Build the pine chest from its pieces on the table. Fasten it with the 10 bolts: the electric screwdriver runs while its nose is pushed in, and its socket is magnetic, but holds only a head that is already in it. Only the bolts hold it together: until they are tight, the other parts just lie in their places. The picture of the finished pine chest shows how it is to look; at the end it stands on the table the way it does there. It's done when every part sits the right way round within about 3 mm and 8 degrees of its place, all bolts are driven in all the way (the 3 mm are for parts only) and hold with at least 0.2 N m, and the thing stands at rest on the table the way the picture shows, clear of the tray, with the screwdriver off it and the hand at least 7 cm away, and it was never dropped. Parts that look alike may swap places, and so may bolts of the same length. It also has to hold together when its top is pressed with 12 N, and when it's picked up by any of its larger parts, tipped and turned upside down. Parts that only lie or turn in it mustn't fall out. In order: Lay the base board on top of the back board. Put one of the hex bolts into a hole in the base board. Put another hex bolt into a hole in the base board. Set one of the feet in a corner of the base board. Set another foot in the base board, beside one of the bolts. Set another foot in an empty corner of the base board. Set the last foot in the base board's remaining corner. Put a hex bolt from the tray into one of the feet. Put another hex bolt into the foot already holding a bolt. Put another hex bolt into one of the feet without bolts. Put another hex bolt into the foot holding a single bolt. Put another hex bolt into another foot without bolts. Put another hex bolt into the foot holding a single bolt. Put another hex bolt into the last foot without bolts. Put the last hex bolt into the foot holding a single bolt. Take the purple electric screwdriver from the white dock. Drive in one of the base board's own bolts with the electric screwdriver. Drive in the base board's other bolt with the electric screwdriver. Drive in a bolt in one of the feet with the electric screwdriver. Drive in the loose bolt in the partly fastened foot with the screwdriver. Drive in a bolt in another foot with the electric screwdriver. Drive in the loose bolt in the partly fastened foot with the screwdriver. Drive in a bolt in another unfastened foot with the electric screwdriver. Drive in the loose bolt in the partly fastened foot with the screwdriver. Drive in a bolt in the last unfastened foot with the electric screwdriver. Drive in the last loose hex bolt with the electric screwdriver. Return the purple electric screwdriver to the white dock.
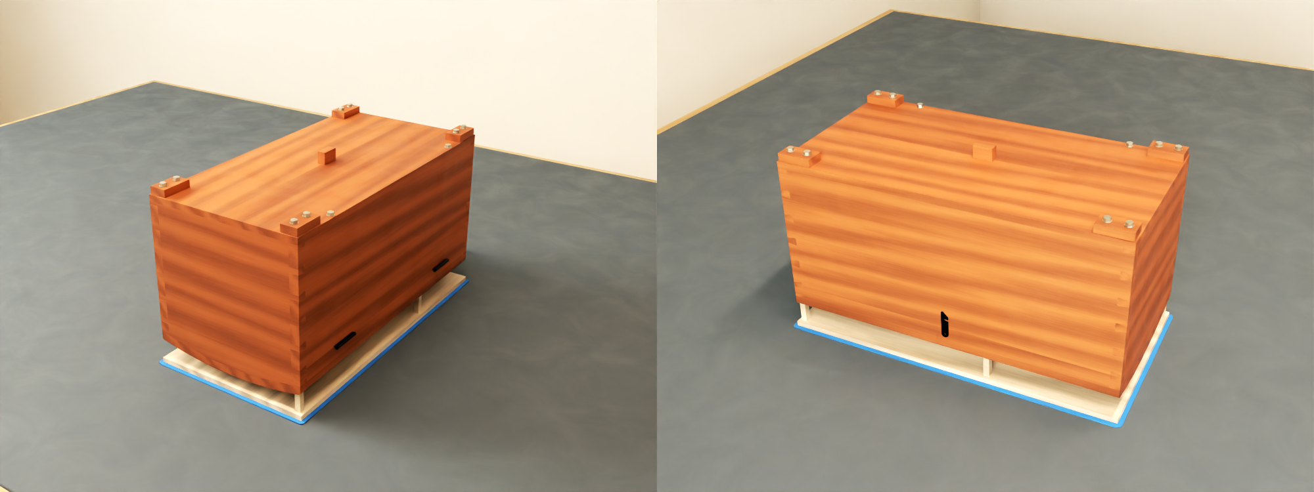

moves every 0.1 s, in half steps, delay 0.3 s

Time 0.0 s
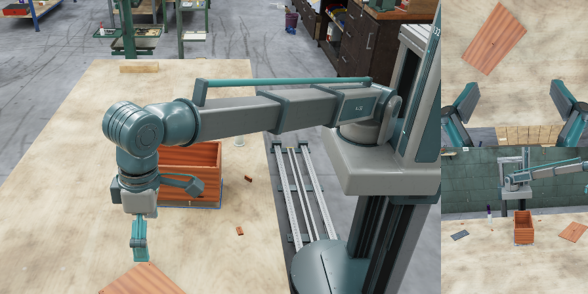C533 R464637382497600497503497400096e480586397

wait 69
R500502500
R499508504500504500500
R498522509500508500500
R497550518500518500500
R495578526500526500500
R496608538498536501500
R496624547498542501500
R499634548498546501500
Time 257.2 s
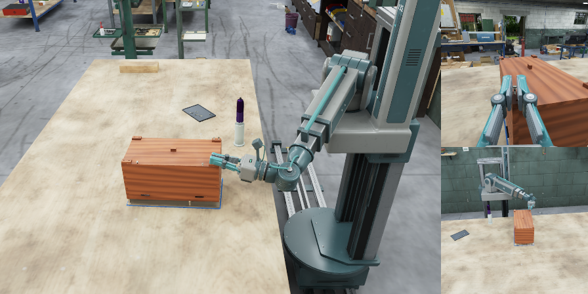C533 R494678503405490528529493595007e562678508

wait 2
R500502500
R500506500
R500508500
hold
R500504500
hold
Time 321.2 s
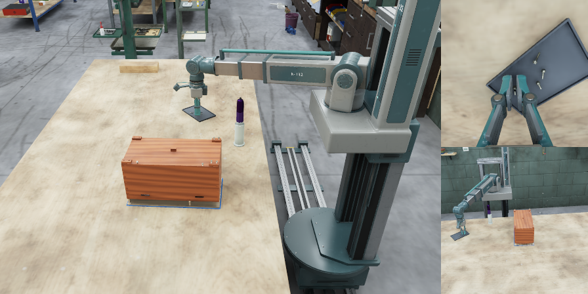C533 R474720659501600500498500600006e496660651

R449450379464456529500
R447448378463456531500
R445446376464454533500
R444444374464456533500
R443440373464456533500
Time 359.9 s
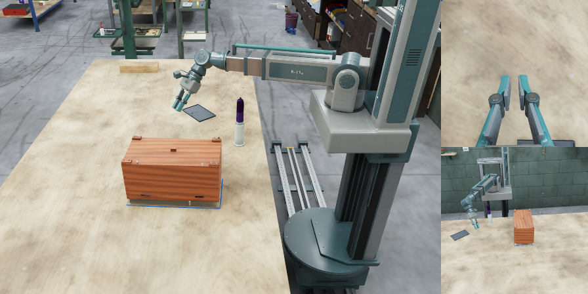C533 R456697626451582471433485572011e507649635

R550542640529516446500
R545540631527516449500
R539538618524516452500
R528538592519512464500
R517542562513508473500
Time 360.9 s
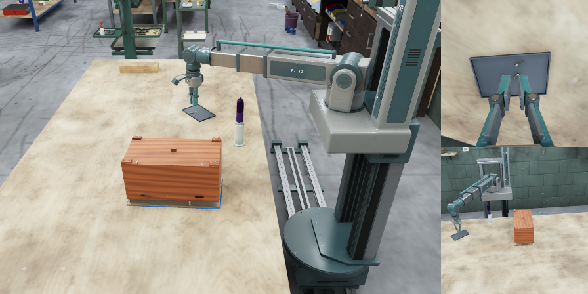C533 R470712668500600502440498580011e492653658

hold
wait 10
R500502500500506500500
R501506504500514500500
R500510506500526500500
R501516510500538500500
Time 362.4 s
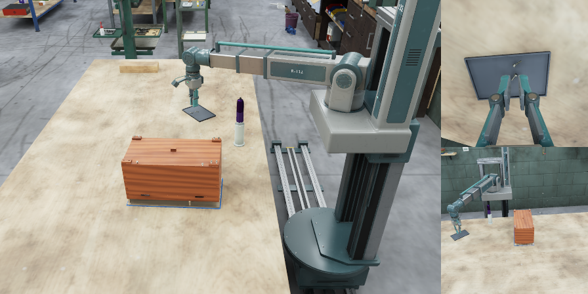C533 R470714669501600503440498580011e492655659

R501518512500546500500
R500520515502550499500
R500518515502552499500
R497520513502552499500
R499520511500550500500
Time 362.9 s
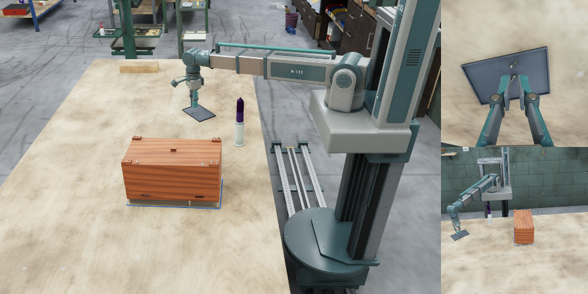C533 R470716670501600502454498589011e492657660

R501520510500544500500
R502518508500532500500
R501518504500520500500
R501516502
R502512499
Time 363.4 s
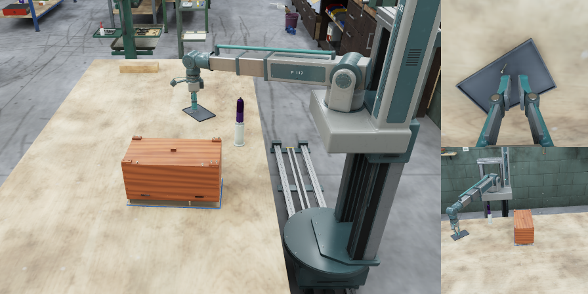C533 R470720673502600502486498599011e491660662

R506508498
R509504495
R513504494
R515504494
R515504494
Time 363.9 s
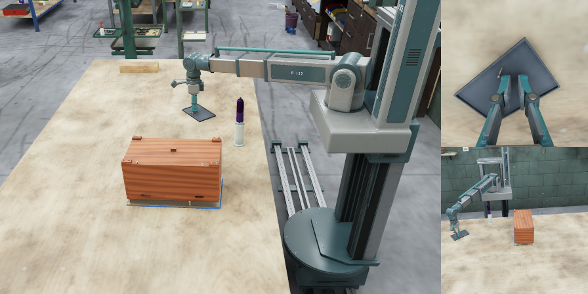C533 R470723673502600502495498600011e492662663

R515502494
R513498494
R509492495
R503480495
R494466493
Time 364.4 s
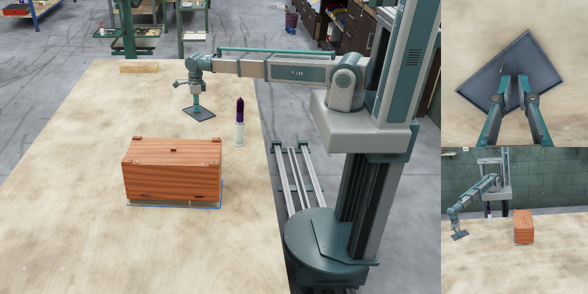C533 R472723672502600502495498600011e494662662

R491462490
R491466490
R493476491
R496486495
hold
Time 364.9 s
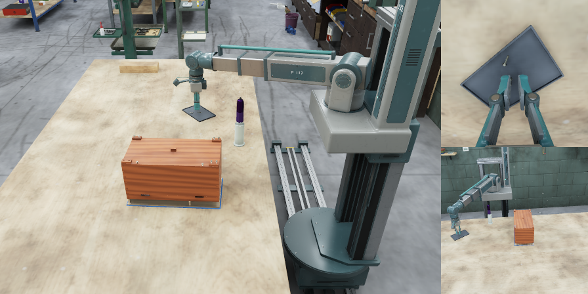C533 R473719671502600502495498600011e494659661

hold
hold
hold
hold
hold
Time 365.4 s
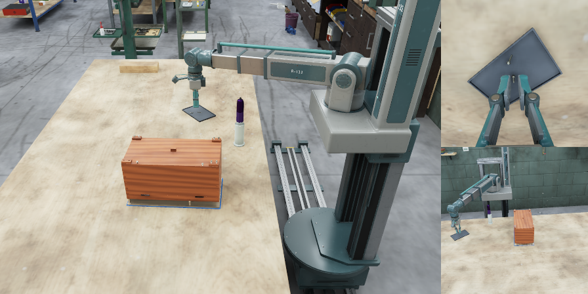C533 R472716670502600502495498600011e494656660

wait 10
R500504500
R500510500
R501522498500502500500
R503536497
R503542497500504500500
R501542498
R500532500
R499522498
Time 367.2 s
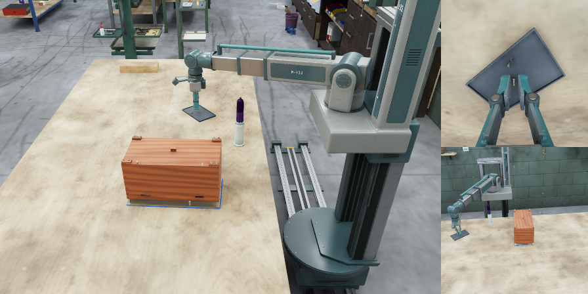C533 R472719669502600502496499600011e494658659

hold
hold
hold
R498502499500500500489
hold
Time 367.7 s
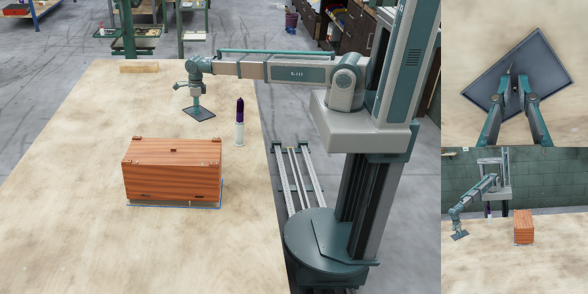C533 R472724669502600502497498600011e494663659

hold
hold
hold
hold
hold
hold
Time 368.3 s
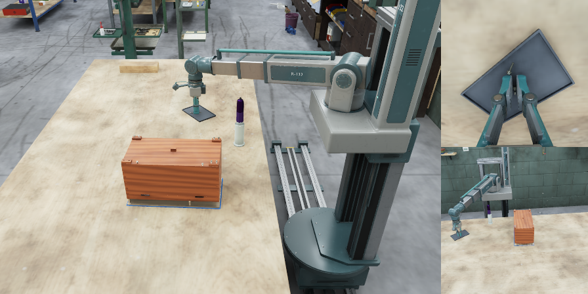C533 R472724669502600502497498600006e494663659

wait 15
R500498500
R500492500
R499480498
R496468487498496501500
R488458466494490502500
R479454439489484505500
R471450412484476509500
R465450391478470510500
R465450375474464511500
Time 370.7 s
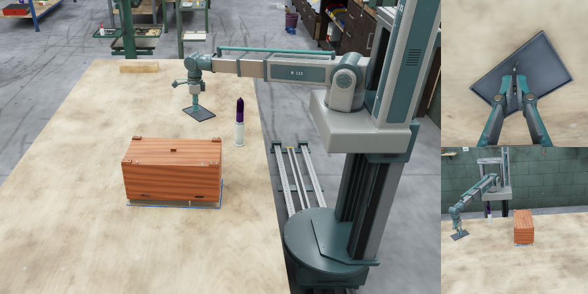C533 R471720667502600501495499600006e494660658

R461448368472462512500
R458448364473460514500
R455448363471460514500
R454448365471458514500
R456448367471458514500
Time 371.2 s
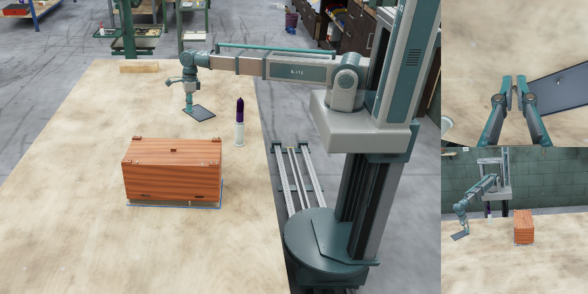C533 R464710645496599486473512596006e491652647

R455448369471458514500
R455446369471458514500
R456442367471458514500
R460440366471458514500
R460440366469456515500
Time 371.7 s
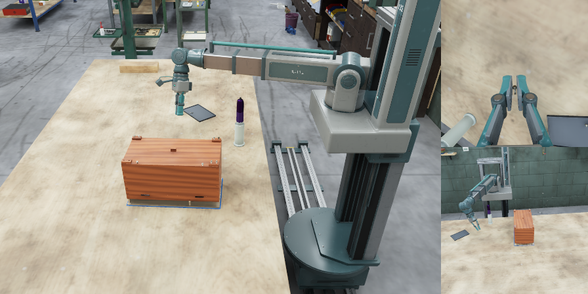C533 R456700619494594467447525581006e484646635

R458440366469456515500
R453440364469456515500
R450442360469458515500
R450446360469458515500
R453448362469458515500
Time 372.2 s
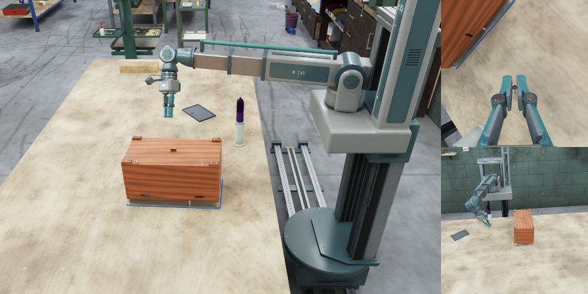C533 R449689596497587450426531560006e474641622

R453448362466458514500
R455448361464458514500
R455452363463458515500
R459458362458456514500
R459470356454454513500
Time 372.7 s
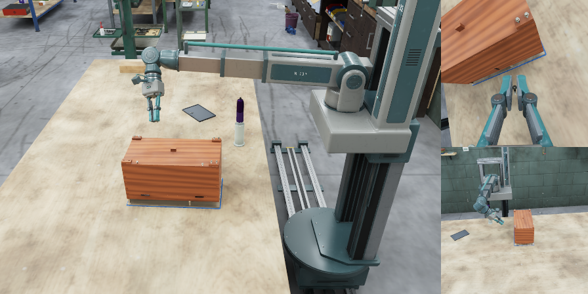C533 R439677567506574433409532526006e460638607

R459480354447452513500
R455488355442450514500
R454492357437452513500
R453494362435456514500
R456500373439462513500
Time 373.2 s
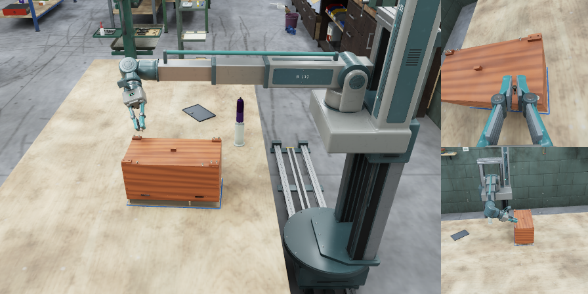C533 R431670540523554419404525489006e442641590

R464508394449470510500
R474518422461478509500
R486524450474486505500
R493528475
R499522488
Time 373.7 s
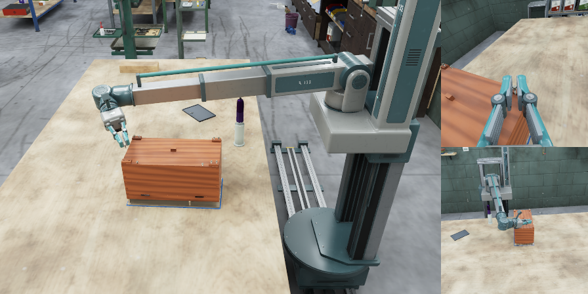C533 R424670517542526413409507459006e422655570

R501516496
hold
hold
hold
hold
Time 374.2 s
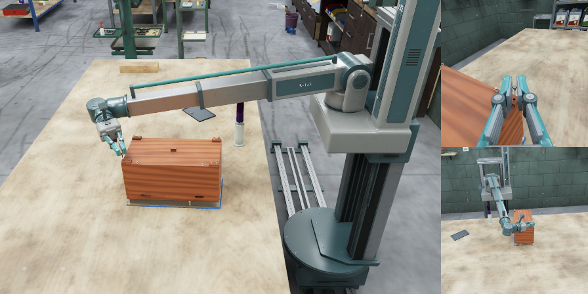C533 R422674511547517413412500453006e417664564

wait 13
R501500504
R502500508
R503502512
R503502512
R503502510
hold
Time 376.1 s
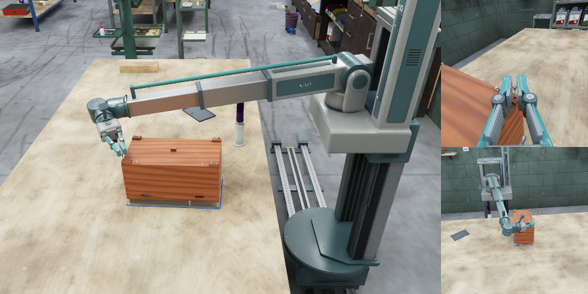C533 R422674512547518413412500453006e417664564

R501500504
hold
hold
hold
hold
hold
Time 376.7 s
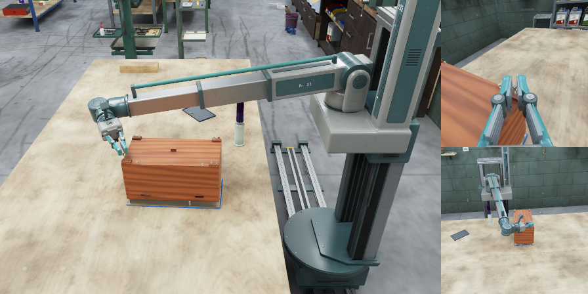C533 R422675513547518413412500453006e418664566

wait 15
R500502494499500502500
R501502489499500504500
hold
hold
hold
hold
hold
hold
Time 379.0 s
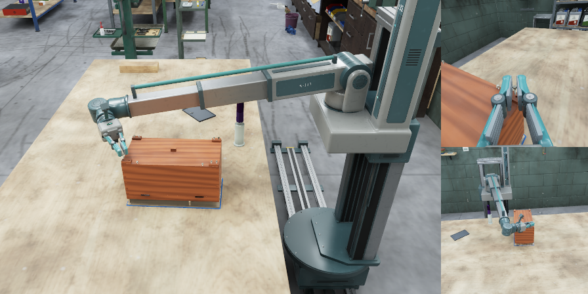C533 R423675512546518413412498453006e418664565

hold
R499500498
R499500498498500501500
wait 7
R500502500
R500508500
R500514500
R499518498
R499516498
